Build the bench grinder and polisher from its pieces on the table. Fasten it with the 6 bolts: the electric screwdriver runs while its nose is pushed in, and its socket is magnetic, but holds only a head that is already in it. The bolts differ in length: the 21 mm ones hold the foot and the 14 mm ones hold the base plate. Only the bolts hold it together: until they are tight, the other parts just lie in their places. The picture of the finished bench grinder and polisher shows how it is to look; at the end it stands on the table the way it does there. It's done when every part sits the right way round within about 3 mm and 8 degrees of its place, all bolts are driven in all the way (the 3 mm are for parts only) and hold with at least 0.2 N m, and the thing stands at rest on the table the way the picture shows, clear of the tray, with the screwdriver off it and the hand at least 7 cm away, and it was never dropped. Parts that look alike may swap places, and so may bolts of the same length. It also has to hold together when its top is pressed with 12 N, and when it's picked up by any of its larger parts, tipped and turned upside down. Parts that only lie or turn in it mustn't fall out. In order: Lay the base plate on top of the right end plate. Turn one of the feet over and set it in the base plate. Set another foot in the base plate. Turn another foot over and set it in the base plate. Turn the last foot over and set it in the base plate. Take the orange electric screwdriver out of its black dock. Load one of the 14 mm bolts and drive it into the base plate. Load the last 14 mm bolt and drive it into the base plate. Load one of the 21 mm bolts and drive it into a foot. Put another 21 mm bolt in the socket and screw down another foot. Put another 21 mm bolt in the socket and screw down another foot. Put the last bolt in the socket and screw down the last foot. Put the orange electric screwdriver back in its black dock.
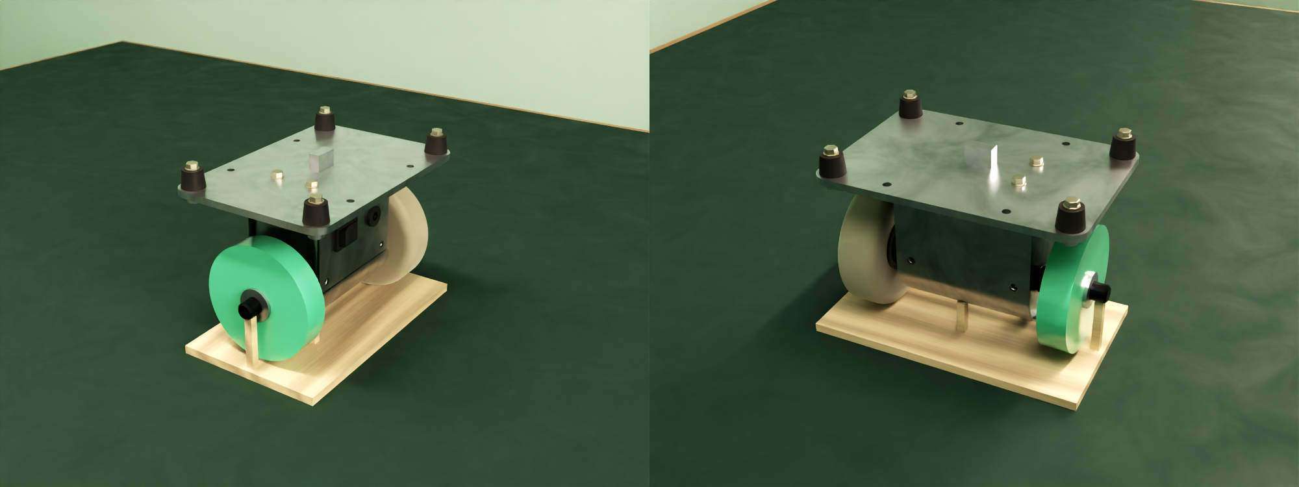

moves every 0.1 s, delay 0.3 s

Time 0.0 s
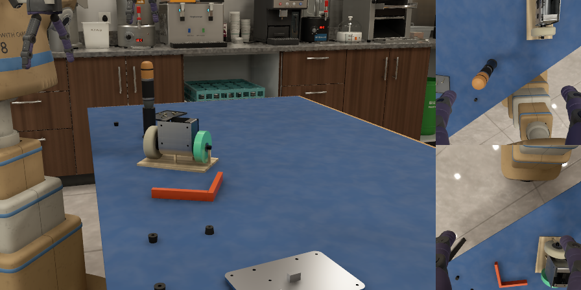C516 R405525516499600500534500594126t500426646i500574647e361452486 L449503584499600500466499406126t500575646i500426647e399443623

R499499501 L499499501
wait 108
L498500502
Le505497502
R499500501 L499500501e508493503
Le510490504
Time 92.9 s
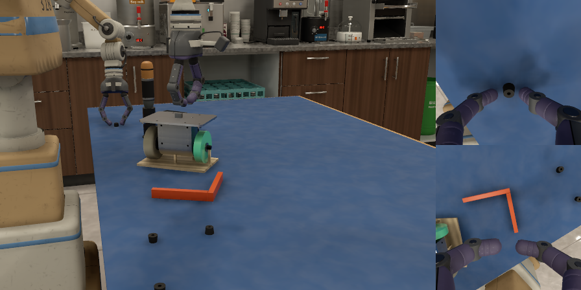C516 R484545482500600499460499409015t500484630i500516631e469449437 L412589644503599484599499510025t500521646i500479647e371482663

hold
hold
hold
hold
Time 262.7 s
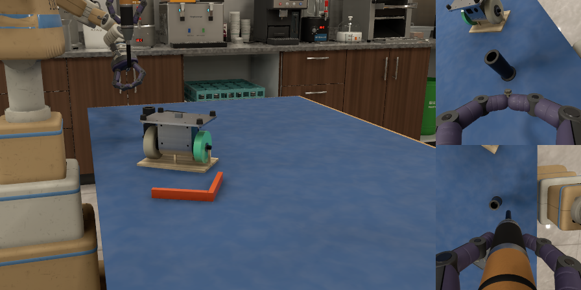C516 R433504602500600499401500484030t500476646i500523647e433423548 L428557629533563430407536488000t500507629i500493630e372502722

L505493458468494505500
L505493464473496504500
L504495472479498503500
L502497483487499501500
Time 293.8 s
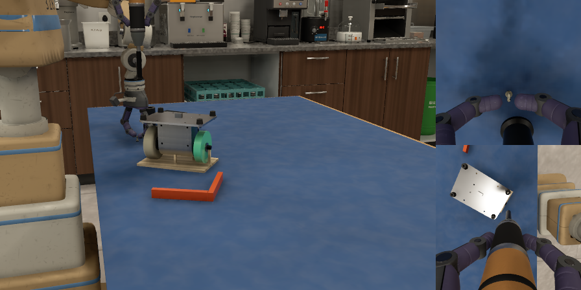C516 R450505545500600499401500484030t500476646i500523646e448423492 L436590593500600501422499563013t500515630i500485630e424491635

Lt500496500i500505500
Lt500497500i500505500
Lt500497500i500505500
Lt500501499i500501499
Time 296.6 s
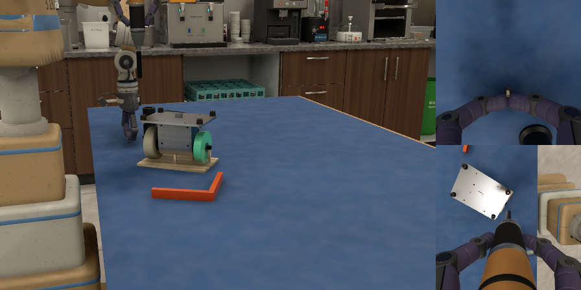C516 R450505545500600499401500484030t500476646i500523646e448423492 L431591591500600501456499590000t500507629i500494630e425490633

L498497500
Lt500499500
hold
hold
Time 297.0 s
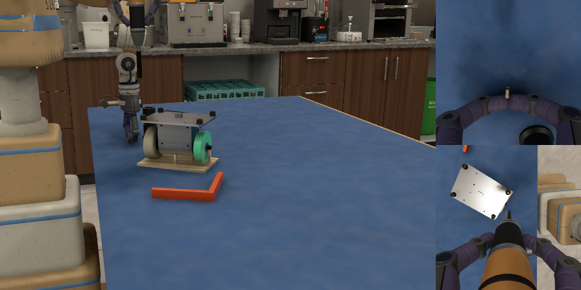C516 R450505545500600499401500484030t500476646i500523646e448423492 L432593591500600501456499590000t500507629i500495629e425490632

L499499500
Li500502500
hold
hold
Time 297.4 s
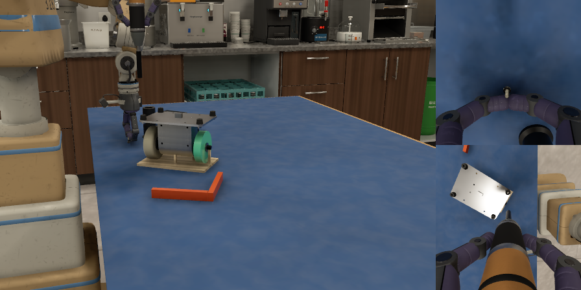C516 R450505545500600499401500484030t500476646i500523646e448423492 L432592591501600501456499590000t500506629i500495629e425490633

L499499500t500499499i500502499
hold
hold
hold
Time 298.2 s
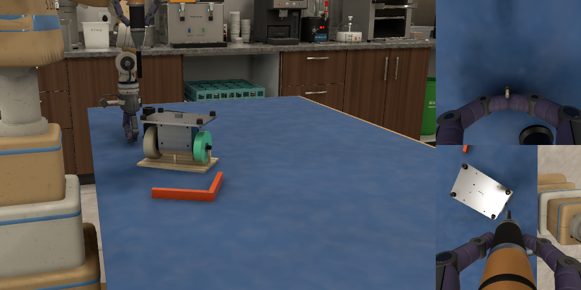C516 R450505545500600499401500484030t500476646i500523646e448423492 L432592591501600501456499590000t500506629i500496630e425490633

hold
hold
hold
hold
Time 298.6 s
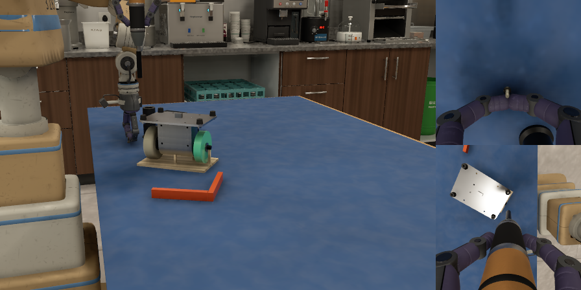C516 R450505545500600499401500484030t500476646i500523646e448423492 L432592591501600501456499590000t500506629i500496630e425490633

hold
hold
hold
hold
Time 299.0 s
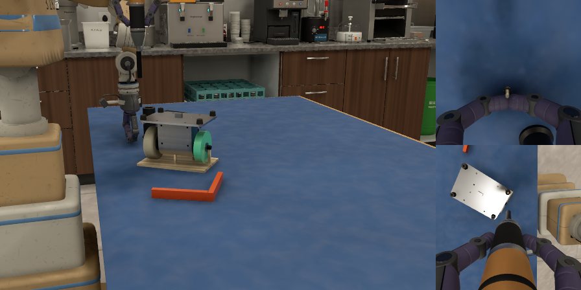C516 R450505545500600499401500484030t500476646i500523646e448423492 L432592591501600501456499590000t500506629i500496630e425490633

hold
hold
hold
hold
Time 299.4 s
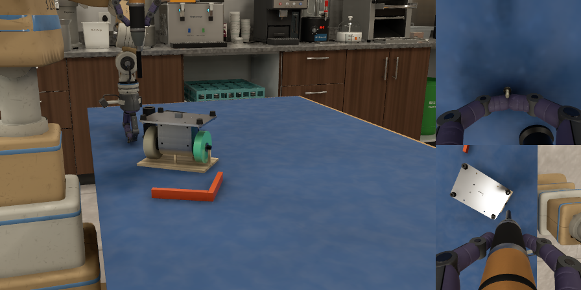C516 R450505545500600499401500484030t500476646i500523646e448423492 L432592591501600501456499590000t500506629i500496630e425490633

hold
hold
hold
hold
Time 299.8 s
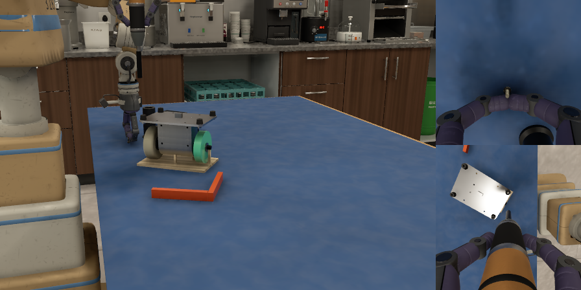C516 R450505545500600499401500484030t500476646i500523646e448423492 L432592591501600501456499590000t500506629i500496630e425490633

hold
hold
hold
hold
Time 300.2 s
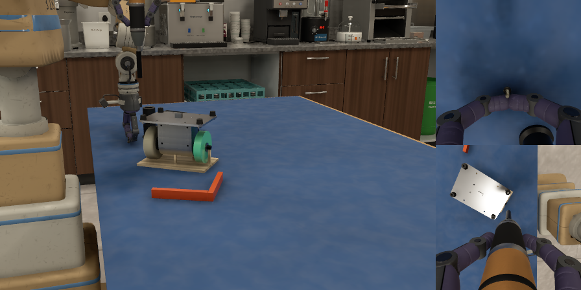C516 R450505545500600499401500484030t500476646i500523646e448423492 L432592591501600501456499590000t500506629i500496630e425490633

hold
hold
hold
hold
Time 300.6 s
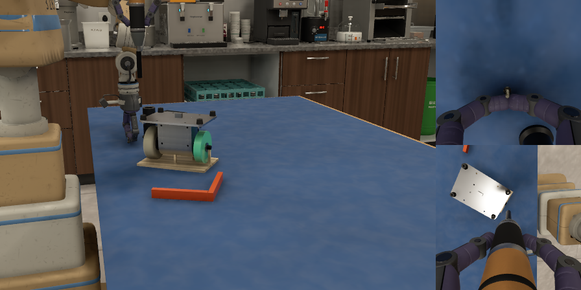C516 R450505545500600499401500484030t500476646i500523646e448423492 L432592591501600501456499590000t500506629i500496630e425490633

hold
hold
hold
hold
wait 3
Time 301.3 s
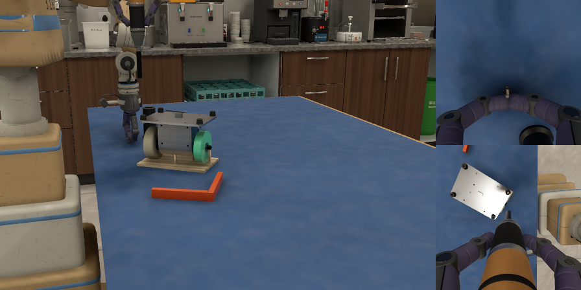C516 R450505545500600499401500484030t500476646i500523646e448423492 L432592591501600501456499590000t500506629i500496630e425490633

hold
hold
hold
hold
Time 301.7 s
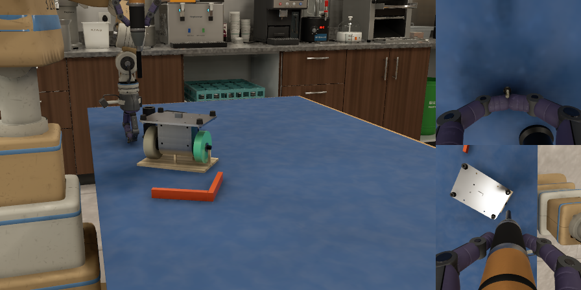C516 R450505545500600499401500484030t500476646i500523646e448423492 L432592591501600501456499590000t500506629i500496630e425490633

hold
Lt500497499i500503498
L499496500t500493496i500509494
L500492500t500489493i500516489
L501488500t500488491i500519486
L500485500t500488491
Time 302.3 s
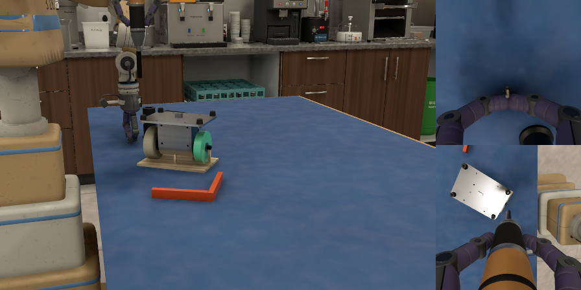C516 R450505545500600499401500484030t500476646i500523646e448423492 L432592591501600501456499590000t500506629i500496630e425490633

L494487497
L488493495t500487491i500519486
L486498494
L487502495
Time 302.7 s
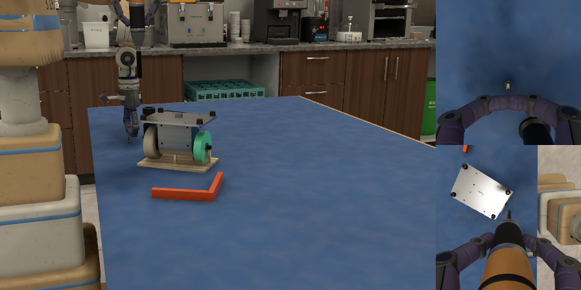C516 R450505545500600499401500484030t500476646i500523646e448423492 L432589591501600501456499590000t500505629i500496630e425487633

L491507497t500489493i500517488
L496510499t500490493
L499508500i500516489
L500504500t500491494i500515490
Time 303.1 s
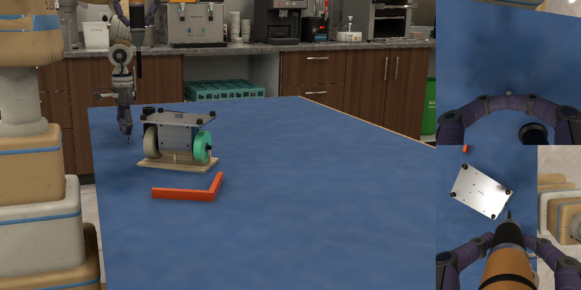C516 R450505545500600499401500484030t500476646i500523646e448423492 L428587589501600501456499590000t500504630i500496630e425488633

L500500501
L501499501
L502498502i500514491
L503498502t500492494
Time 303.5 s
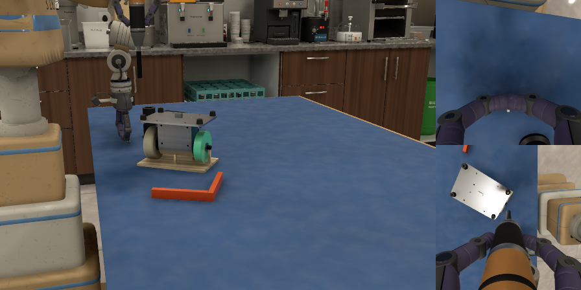C516 R450505545500600499401500484030t500476646i500523646e448423492 L427591588501600501456499590000t500504630i500496630e425491632

L504499503
L504499503i500513491
L503499502
L503499502
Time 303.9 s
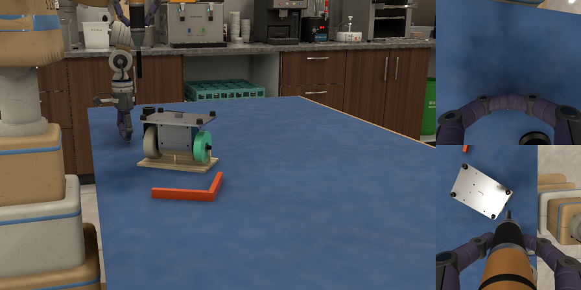C516 R450505545500600499401500484030t500476646i500523646e448423492 L428591589501600501456499590000t500504630i500496631e425490632

L503499502i500514491
L504497503i500513491
L503489502t500496496i500509494
L501482501t500501499i500501498e503485502
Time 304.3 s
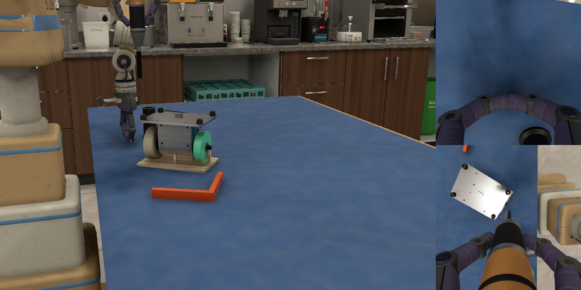C516 R450505545500600499401500484030t500476646i500523646e448423492 L430591590501600501456499590000t500504630i500496631e425490633

L500482500t500509501i500491500
L499487500t500509501
Li500492501
hold
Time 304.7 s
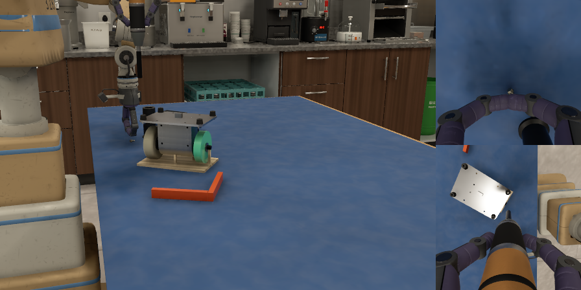C516 R450505545500600499401500484030t500476646i500523646e448423492 L432587591501600501456499590000t500505630i500496630e425487634

hold
hold
L499498500
hold
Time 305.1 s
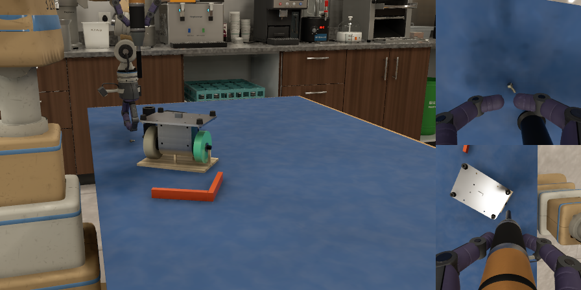C516 R450505545500600499401500484030t500476646i500523646e448423492 L432584591501600501456499590010t500514631i500488631e426484634

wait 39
L499499500500499500500
L500500500500496500500
L500503501500490500500
L499508502500479500500
L499512503500471500500
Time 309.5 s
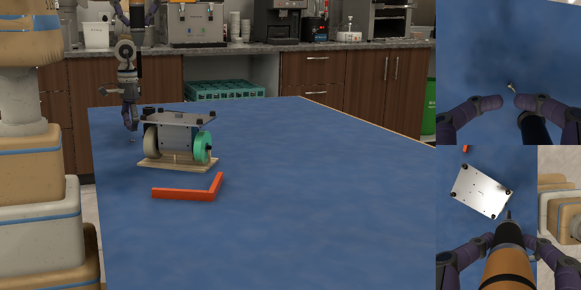C516 R450505545500600499401500484030t500476646i500523646e448423492 L432584591500600501455499589011t500514630i500487631e426484634

L499514504500469500500
L499515504500473499500
L498513502500484499500
L499509501500493499500
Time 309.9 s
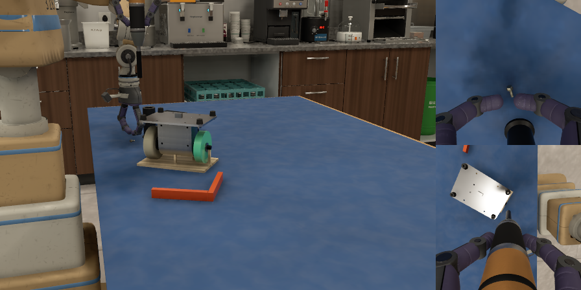C516 R450505545500600499401500484030t500476646i500523646e448423492 L432588591500600501429499570011t500514630i500487631e425489635

L499504500
hold
L499500500
hold
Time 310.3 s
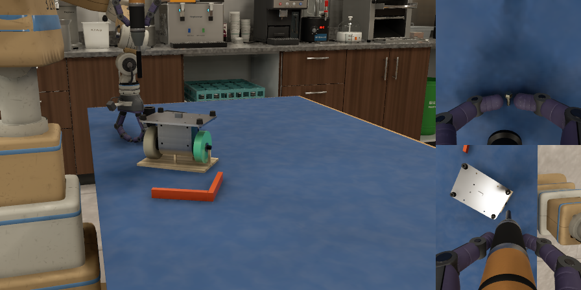C516 R450505545500600499401500484030t500476646i500523646e448423492 L432593592500600501415499553011t500514630i500487631e423495636

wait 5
L499499500
hold
hold
Lt500494500i500505500
hold
Li500505500
Lt500496500i500505500
Lt500501499i500501499
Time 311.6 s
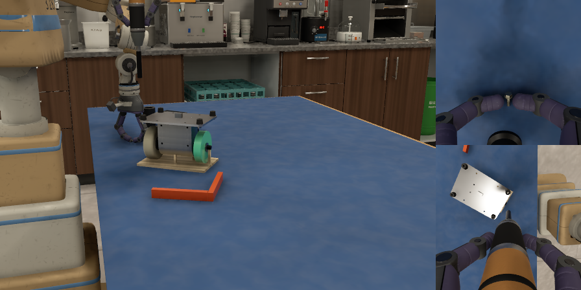C516 R450505545500600499401500484030t500476646i500523646e448423492 L432594592500600501415499553006t500511630i500489631e423495636

Lt500499498i500504497
L499499500t500497497i500508495
L499498500t500495497i500509495
Li500506497
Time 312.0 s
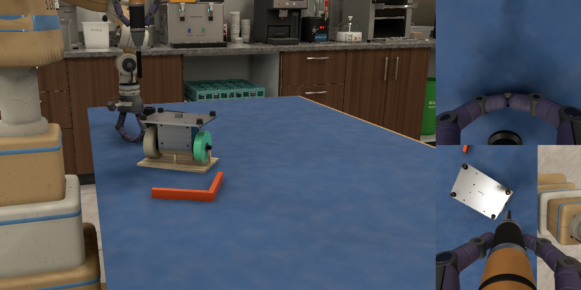C516 R450505545500600499401500484030t500476646i500523646e448423492 L432593592500600501415500553000t500508630i500491631e423495636

Lt500495498i500507497
L499500500
Li500508496
Lt500495497
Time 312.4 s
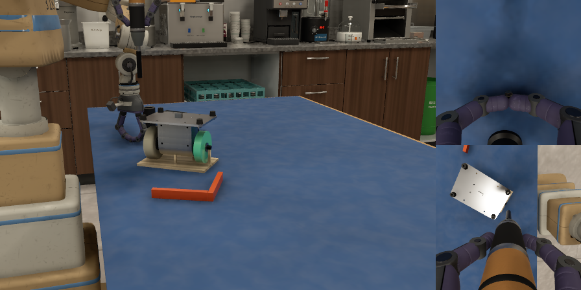C516 R450505545500600499401500484030t500476646i500523646e448423492 L432593591500600501415499553000t500508629i500494629e423495636

hold
hold
Le487528509
hold
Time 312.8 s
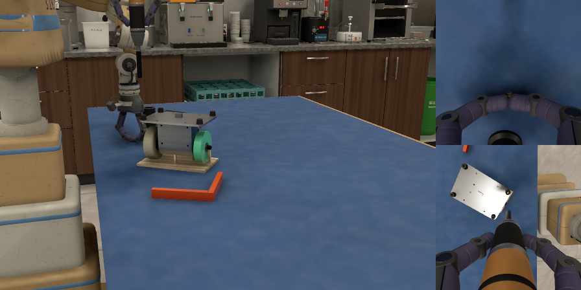C516 R450505545500600499401500484030t500476646i500523646e448423492 L432593591500600501415499553000t500508629i500493629e423495636

L498499503
L499496501
L499493500e504491500
L499491500
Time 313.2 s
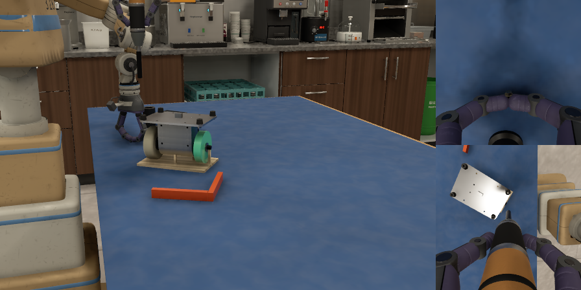C516 R450505545500600499401500484030t500476646i500523646e448423492 L433593591500600501415500553000t500508629i500493630e420502638

L499491500e504489500
L499491500
L499493499e504491499
hold
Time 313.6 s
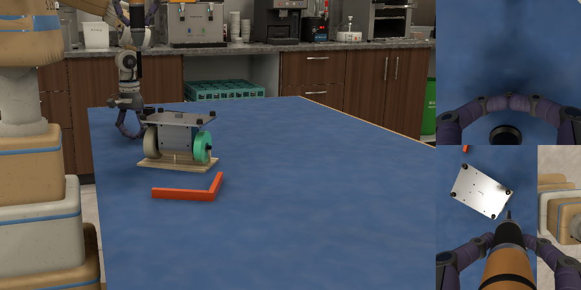C516 R450505545500600499401500484030t500476646i500523646e448423492 L433591592500600501415500553000t500508629i500493630e421499638

L499498500
L499498500500500501500
hold
hold
